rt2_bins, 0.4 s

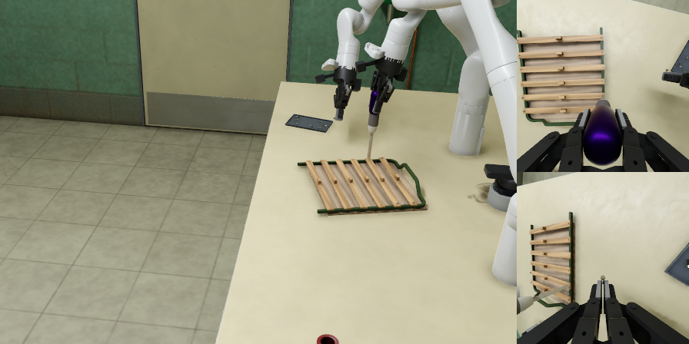R 474 -323 103, 6 55 -84, 24 -82 -52, 2. L 376 -170 207, 20 5 -98, 23 -97 0, 36. Camera 543 1535 884, 9 -87 -48, -99 -12 3

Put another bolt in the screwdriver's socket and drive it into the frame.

0 122 137 130 130 96 174 255 128 128 128 128 128 128 255
